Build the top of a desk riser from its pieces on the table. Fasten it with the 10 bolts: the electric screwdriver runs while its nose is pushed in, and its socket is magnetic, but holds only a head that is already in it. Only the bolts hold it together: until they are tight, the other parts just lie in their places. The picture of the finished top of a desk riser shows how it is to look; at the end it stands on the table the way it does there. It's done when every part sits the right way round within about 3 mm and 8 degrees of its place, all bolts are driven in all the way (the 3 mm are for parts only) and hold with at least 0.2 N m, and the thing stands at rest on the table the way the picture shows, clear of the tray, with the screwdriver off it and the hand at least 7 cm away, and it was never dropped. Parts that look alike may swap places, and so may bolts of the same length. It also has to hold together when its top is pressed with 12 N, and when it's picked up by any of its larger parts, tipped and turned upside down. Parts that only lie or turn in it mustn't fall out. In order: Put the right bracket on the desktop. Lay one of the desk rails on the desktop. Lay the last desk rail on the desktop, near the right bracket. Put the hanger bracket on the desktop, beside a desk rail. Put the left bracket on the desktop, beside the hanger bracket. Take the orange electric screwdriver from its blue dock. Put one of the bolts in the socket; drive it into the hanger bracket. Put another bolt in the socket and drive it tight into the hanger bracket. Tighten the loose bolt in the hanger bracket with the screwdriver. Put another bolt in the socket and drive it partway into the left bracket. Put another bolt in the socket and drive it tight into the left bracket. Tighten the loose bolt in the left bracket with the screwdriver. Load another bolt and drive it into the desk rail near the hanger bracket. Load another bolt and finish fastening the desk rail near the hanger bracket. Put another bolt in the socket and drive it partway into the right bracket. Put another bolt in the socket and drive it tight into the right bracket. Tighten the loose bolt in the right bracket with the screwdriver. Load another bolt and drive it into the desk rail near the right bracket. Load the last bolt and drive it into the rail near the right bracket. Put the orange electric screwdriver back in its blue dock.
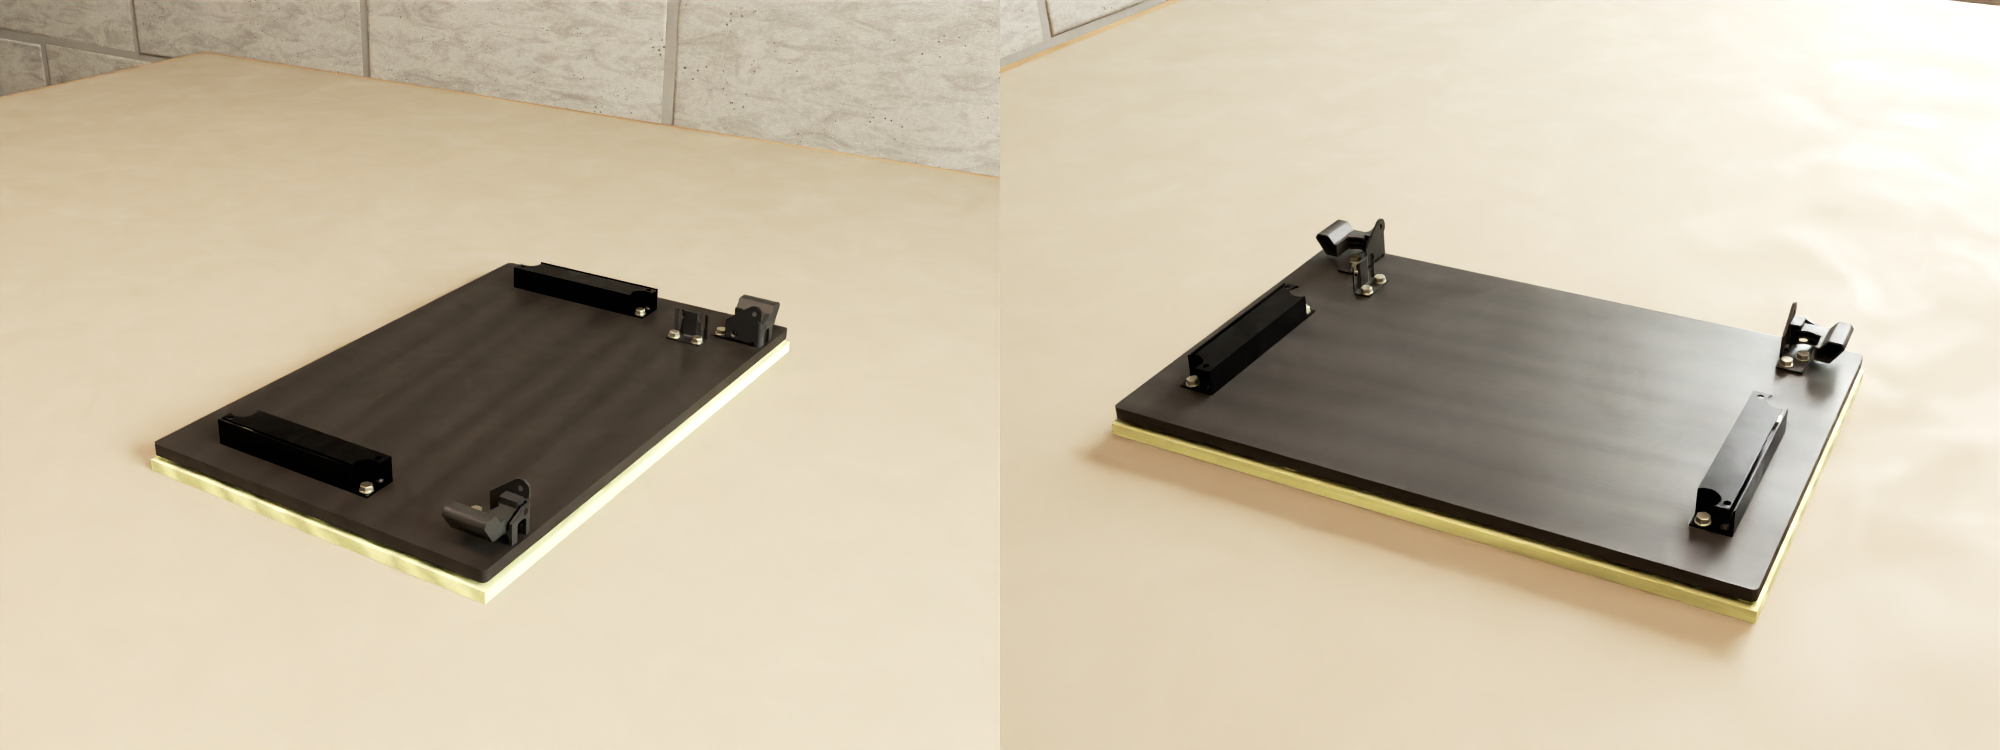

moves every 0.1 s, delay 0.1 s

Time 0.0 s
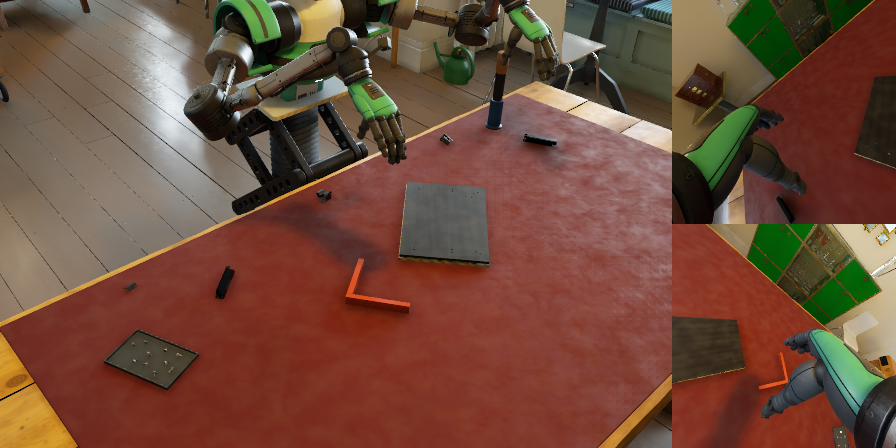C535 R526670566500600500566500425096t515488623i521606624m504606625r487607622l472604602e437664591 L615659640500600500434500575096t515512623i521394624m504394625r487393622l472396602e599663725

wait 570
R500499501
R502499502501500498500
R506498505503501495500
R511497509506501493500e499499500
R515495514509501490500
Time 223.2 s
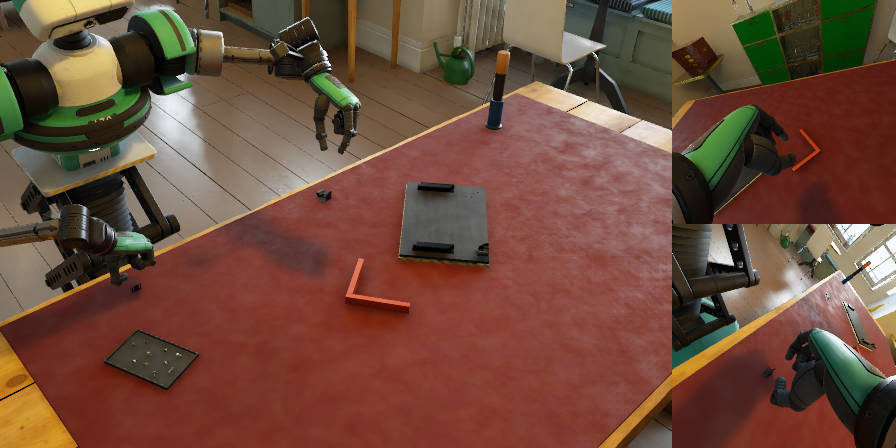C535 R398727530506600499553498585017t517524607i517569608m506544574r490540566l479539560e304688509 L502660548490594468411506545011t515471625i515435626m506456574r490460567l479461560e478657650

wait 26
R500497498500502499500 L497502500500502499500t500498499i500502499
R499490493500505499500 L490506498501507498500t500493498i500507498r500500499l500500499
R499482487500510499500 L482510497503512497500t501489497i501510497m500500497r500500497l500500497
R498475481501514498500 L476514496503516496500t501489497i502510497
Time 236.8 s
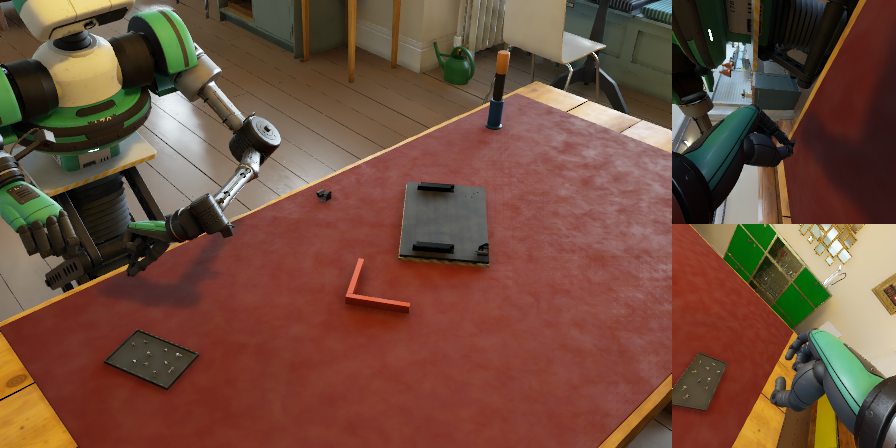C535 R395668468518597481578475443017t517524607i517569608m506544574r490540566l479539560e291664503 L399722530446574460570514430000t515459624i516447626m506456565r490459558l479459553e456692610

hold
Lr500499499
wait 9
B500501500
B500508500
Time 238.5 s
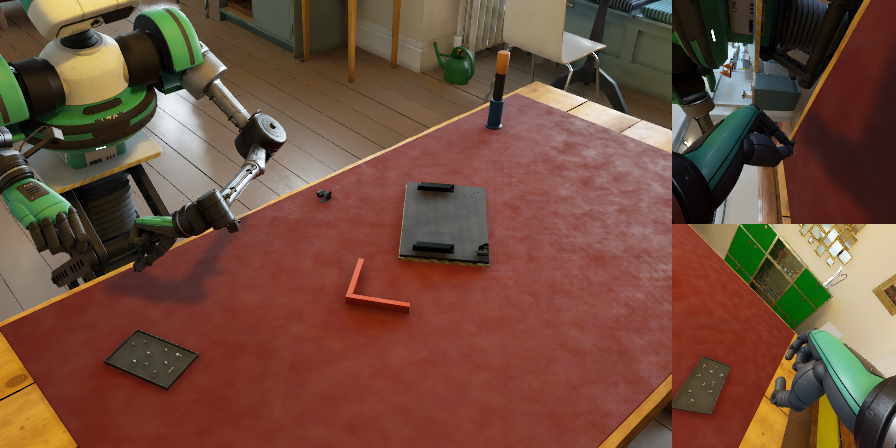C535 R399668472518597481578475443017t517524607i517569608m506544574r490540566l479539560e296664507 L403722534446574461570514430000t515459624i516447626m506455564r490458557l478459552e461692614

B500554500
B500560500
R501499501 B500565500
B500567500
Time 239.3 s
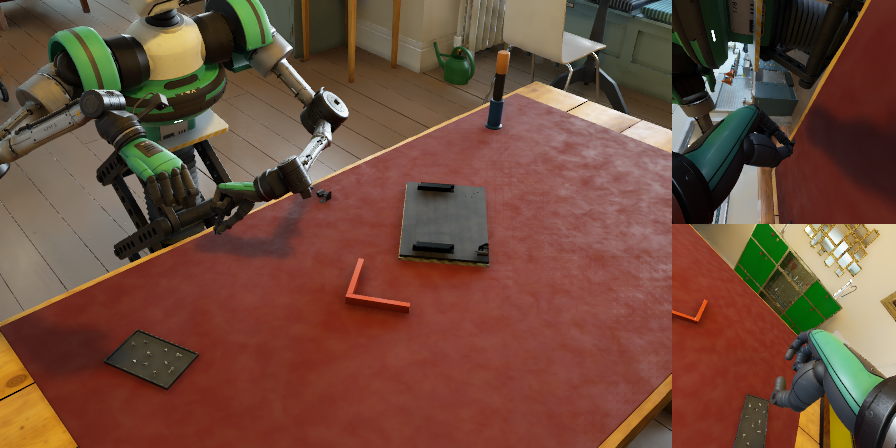C535 R437668506517597481578475443017t517524607i517569608m506544574r490540566l479539560e333664540 L441721567445574460570514430000t515458624i516447626m506455564r490458557l478459552e498692647

B500553500
B500545500
B500536500
B500526500
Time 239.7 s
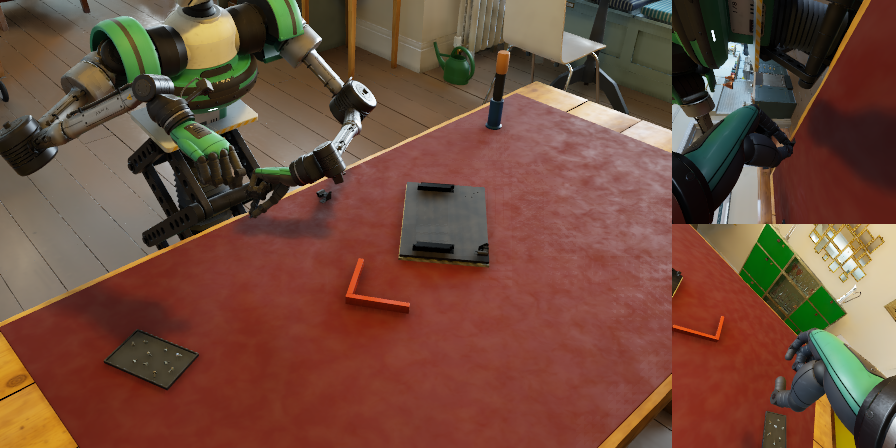C535 R454668521517597481578475443017t517524607i517569608m506544574r490540566l479539560e350664555 L458721583445574460570515430000t515458624i516447626m506455564r490458557l478459552e515692662

B500515500
hold
hold
hold
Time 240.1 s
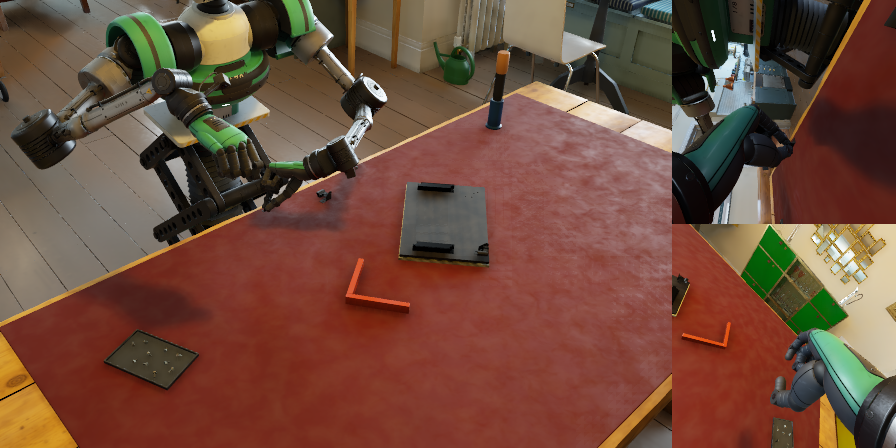C535 R460668526517597481578475443017t517524607i517569608m506544574r490540566l479539560e356664560 L464721587445574460570515430000t515458624i516447626m506455564r490458557l478459552e521692667

hold
hold
hold
hold
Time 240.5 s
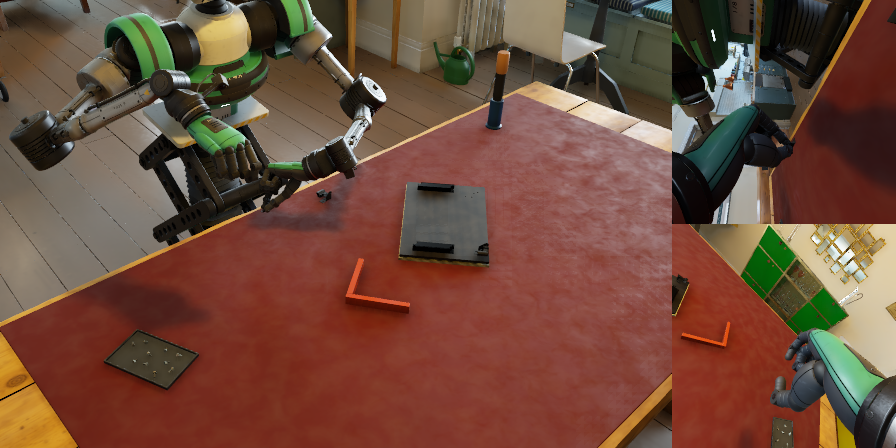C535 R459668526518597481578475443017t517524607i517569608m506544574r490540566l479539560e356664560 L463721587445574460570515430000t515458624i516447626m506455564r490458557l478459552e521692667

hold
hold
hold
hold
hold
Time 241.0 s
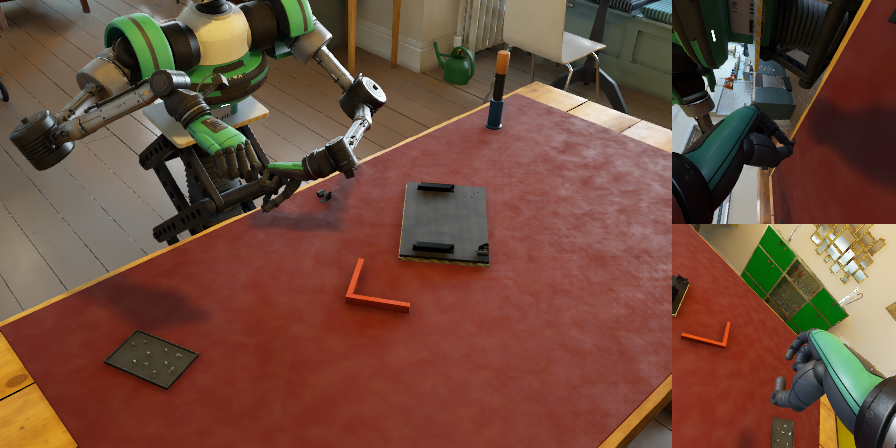C535 R459668525518597481578475443017t517524607i517569608m506544574r490540566l479539560e356664560 L463721587446574460570514430000t515458624i516447626m506455564r490458557l478459552e521692667

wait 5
L501499501500499500500
L508499503500495500500
L518498505500491500500
L527498508500486500500
L533498510500482500500
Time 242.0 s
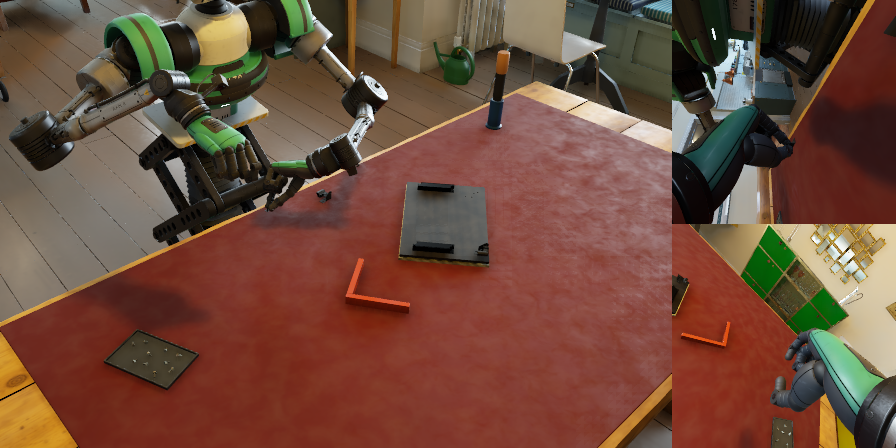C535 R459668525518597481578475443017t517524607i517569608m506544574r490540566l479539560e356664560 L467721588448574457575514435000t515458624i516447626m506455564r490458557l478459552e523692671

L536498511500480500500
L537498511500480500500
L536498511500481500500
L535497510499481500500e510492538
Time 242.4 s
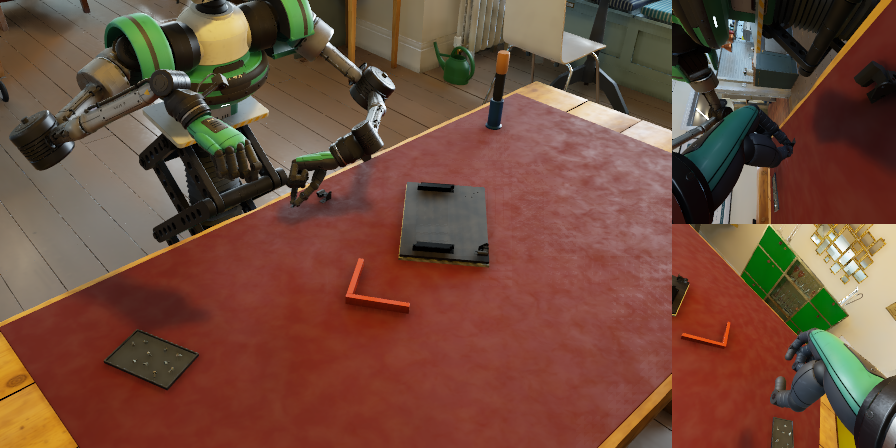C535 R459668525518597481578475443017t517524607i517569608m506544574r490540566l479539560e356664560 L482720592462574445590514458000t515458624i516447626m506455564r490458557l478459552e528692687

L535497510499480500500
L536498511500480500500
L536498511500480500500
L536498510500480500500
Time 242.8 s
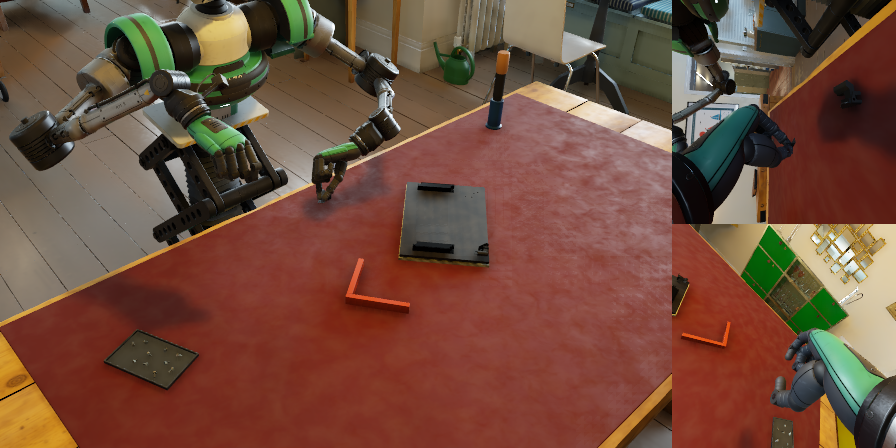C535 R459668525518597481578475443017t517524607i517569608m506544574r490540566l479539560e356664560 L498719596479574436598514485000t515458624i516447626m506455564r490458557l478459552e531689702

L535498510500480500500
L535498510500480500500
L535498509499481500500e502483527
L535498509499481500500
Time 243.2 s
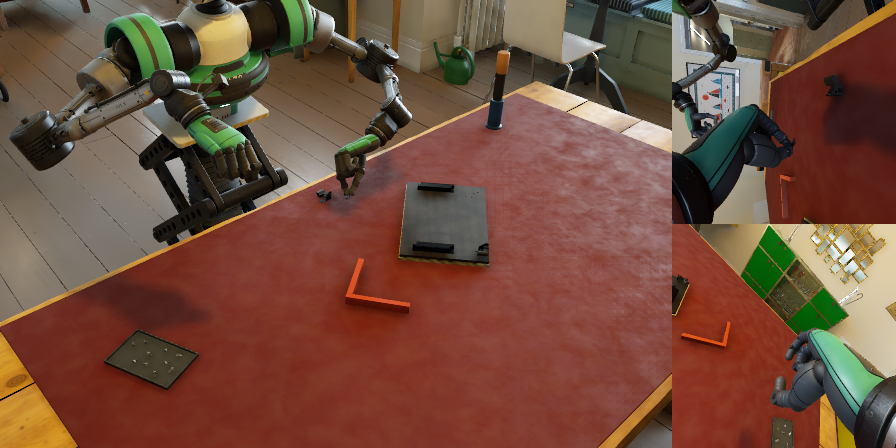C535 R459668525518597481578475443017t517524607i517569608m506544574r490540566l479539560e356664560 L513718600499574433598514514000t515458624i516447626m506455564r490458557l478459552e532684715

L536499509500480499500
L535499509500480499500
L534499508500480499500
L534499509500480499500
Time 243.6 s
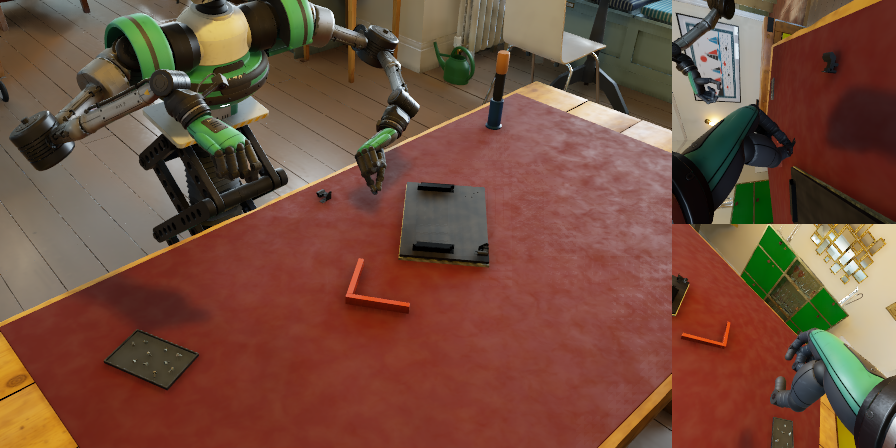C535 R459668525518597481578475443017t517524607i517569608m506544574r490540566l479539560e356664560 L529718604518574435590514541000t515458624i516447626m506455564r490458557l478459552e532677725

L534499509500480499500
L534499508499480499500
L534500507499480499500
L534501508500480499500
